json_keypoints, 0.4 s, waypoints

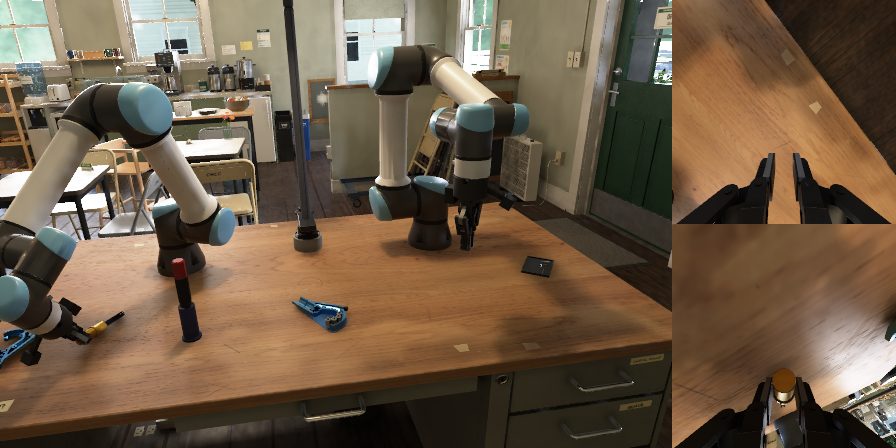R 464 -589 36, -65 6 -76, -45 -83 32, 23. L 554 334 231, 1 0 -100, 76 -64 1, 19. Camera 1472 -83 659, -92 12 -37, 14 99 -4
{"right": {"points": [542.0, -596.6, 126.8, 473.9, -571.2, 29.0, 454.4, -607.3, 42.8]}, "left": {"points": [552.3, 334.4, 350.9, 568.7, 321.5, 231.2, 538.8, 346.7, 230.7]}}

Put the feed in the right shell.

{"right": {"points": [550.8, -567.0, 186.6, 485.6, -559.9, 85.6, 476.4, -576.2, 92.4]}, "left": {"points": [585.8, 266.6, 383.7, 584.5, 243.9, 263.7, 547.7, 271.4, 267.7]}}
